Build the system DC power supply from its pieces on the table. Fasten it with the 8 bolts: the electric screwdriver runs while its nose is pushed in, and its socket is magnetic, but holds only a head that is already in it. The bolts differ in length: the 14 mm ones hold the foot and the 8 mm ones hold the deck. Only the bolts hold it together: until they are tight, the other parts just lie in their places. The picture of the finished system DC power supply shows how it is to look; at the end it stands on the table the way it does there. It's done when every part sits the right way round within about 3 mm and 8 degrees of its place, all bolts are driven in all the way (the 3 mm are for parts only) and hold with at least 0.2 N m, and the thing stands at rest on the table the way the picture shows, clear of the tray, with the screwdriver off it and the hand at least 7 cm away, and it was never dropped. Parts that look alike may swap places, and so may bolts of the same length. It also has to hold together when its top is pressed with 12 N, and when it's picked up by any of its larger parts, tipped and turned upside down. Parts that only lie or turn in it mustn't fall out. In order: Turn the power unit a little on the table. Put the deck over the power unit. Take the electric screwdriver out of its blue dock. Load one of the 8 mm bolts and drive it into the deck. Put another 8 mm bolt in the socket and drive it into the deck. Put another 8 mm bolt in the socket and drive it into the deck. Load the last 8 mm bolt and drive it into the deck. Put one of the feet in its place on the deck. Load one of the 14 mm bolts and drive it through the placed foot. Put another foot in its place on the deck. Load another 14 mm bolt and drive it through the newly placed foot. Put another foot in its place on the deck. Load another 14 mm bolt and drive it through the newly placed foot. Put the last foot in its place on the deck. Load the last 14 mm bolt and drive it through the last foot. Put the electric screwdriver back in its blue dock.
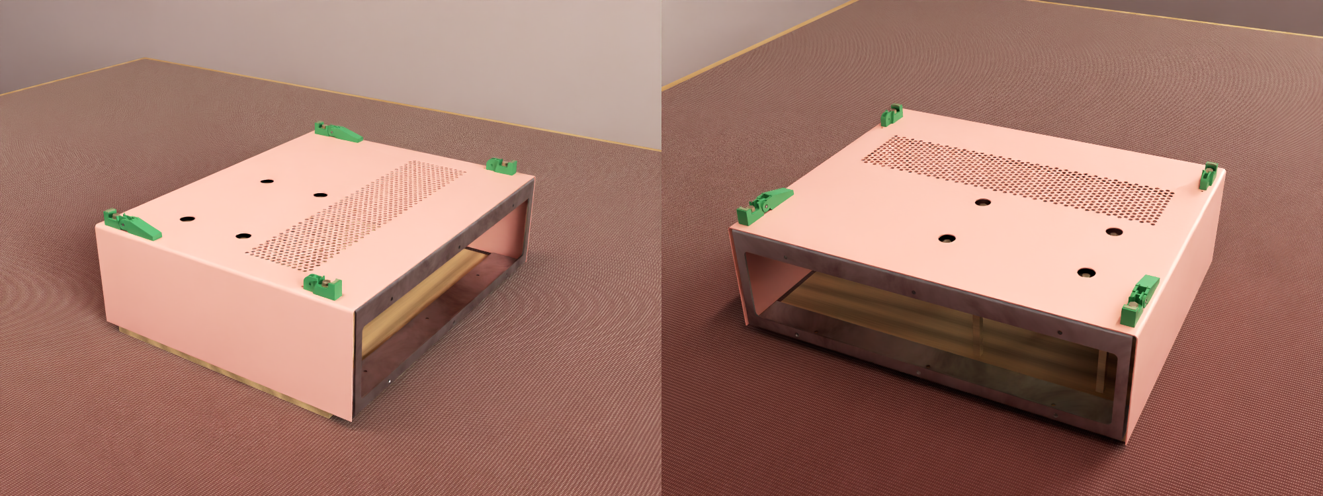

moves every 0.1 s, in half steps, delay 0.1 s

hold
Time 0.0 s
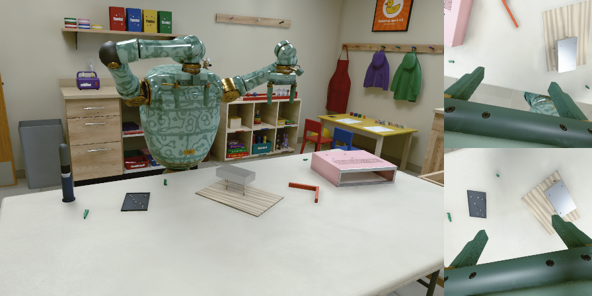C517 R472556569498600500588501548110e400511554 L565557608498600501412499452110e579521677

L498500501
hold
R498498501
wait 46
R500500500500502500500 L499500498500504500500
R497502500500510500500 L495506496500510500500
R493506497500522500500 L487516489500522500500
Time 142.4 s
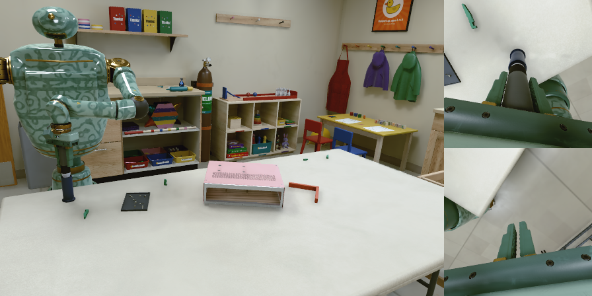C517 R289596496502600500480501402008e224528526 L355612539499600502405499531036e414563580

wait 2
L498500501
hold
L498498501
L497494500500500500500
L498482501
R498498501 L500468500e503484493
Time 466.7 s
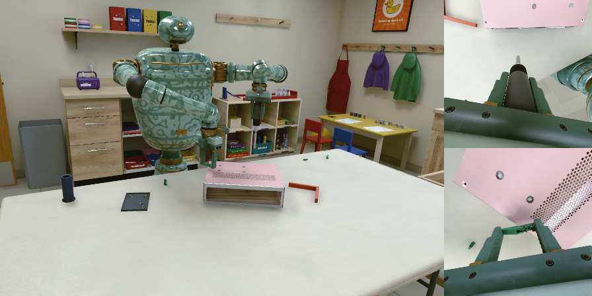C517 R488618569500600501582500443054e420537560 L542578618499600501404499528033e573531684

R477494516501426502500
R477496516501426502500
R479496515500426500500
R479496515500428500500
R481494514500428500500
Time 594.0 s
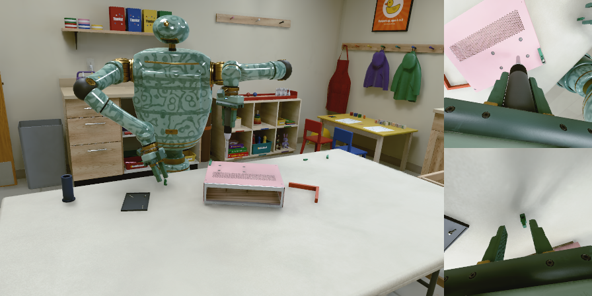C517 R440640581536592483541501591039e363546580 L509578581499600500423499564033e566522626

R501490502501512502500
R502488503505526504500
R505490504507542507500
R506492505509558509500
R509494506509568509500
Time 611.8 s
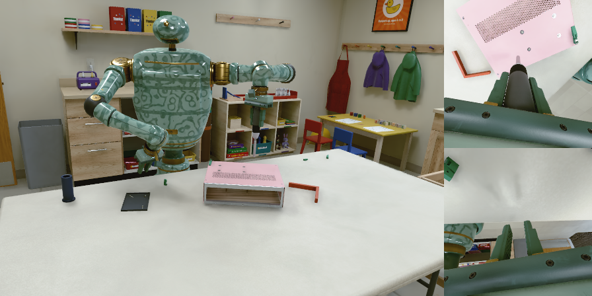C517 R416635587464586536431501427022e371564584 L539577584499600501423499564033e575527648

R500498503 B502493542
B503491555
B503489564
B503488570
B503487571
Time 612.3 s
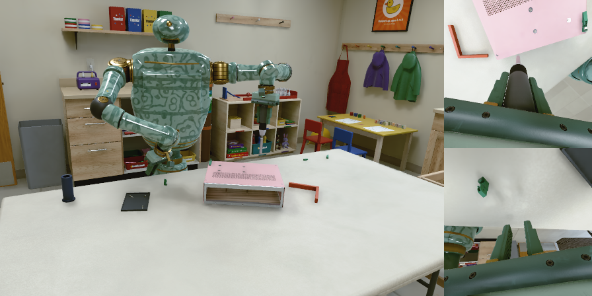C517 R428635582458586529446501416022e386564570 L550577602499600501413499549033e573527675

B503488567
B503490559
B503492547
B502494533
B500497516
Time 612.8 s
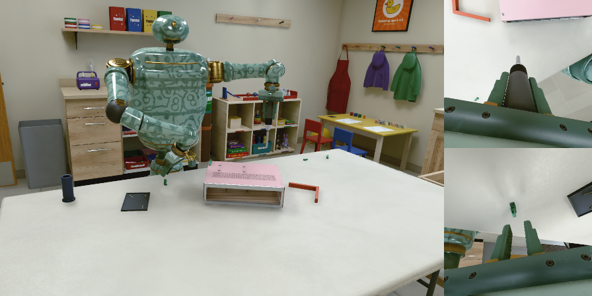C517 R443635580452586519465501406022e403564560 L557577626499600501404499529033e566527699

hold
hold
hold
hold
hold
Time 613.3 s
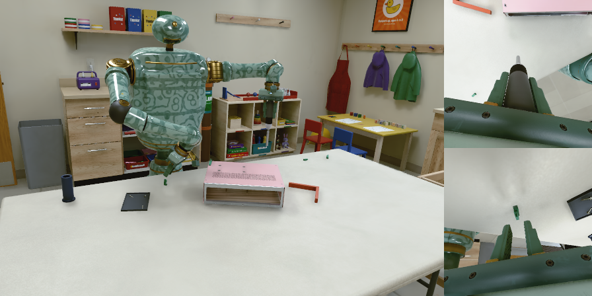C517 R444635580452586518466501406022e404564560 L558577628499600501404499527033e565527700

hold
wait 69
R498502501
R497506500500498500503
R494514499
R494522499500498500493
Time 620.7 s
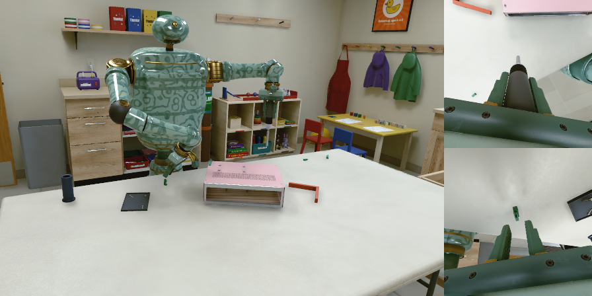C517 R443636580452586518467501406025e404565560 L558577628499600501404499527033e565527700

R496526501
R498526501
R498524501
R498524501
R500520503
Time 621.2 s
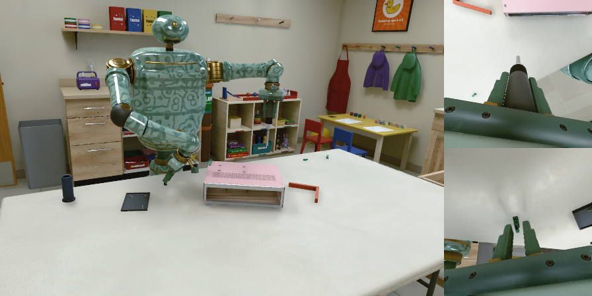C517 R443643580452586518468501405018e404568562 L558577628499600501404499527033e565527700

R500516503499500498503
R500510500
R499506498500500500495
hold
R498502501
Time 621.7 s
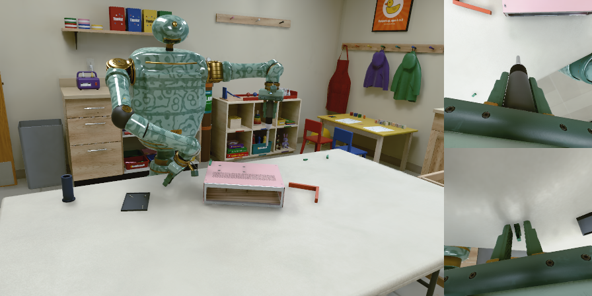C517 R443646580452586518468501405016e405570563 L558577628499600501404499527033e565527700

hold
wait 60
R500498503
R501498504500500500496
hold
hold
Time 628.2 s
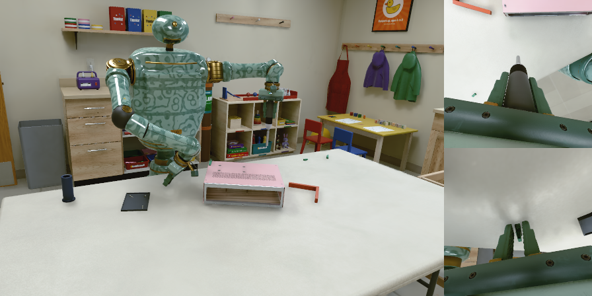C517 R443646581452586518468501405016e405570563 L558577628499600501404499527033e565527700

hold
hold
hold
R500500500500500500497
hold
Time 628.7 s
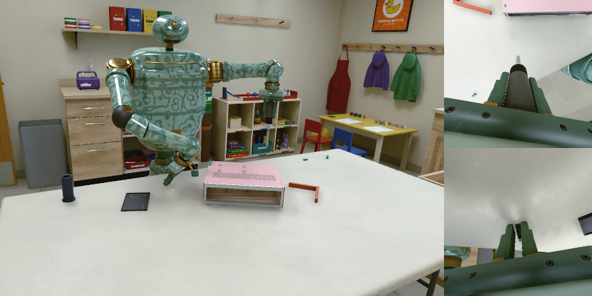C517 R443646581452586518468501405009e405570564 L558577628499600501404499527033e565527700

R498500501500500500497
hold
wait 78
R500496500
R498492501
R498482501
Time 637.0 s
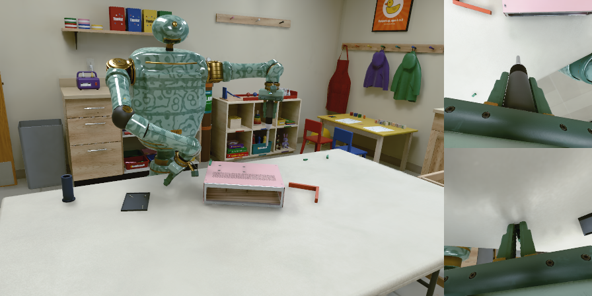C517 R443646581452586518468501405009e405570563 L558577628499600501404499527033e565527700

R500466500
R502454496497500500500
R505450494493504497500
R512450489485508496500
R524456482474514494500
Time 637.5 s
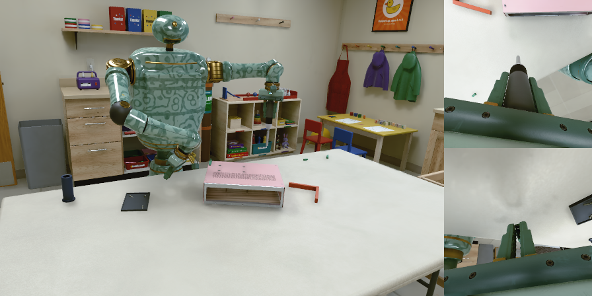C517 R444636580453587515466498406009e403563559 L558577628499600501404499527033e565527700

R537464473460520489500
R552472462448528486500
R557476456443532482500e543458501
R559478455439532477500e548446502
R559476452441532474500e550444504
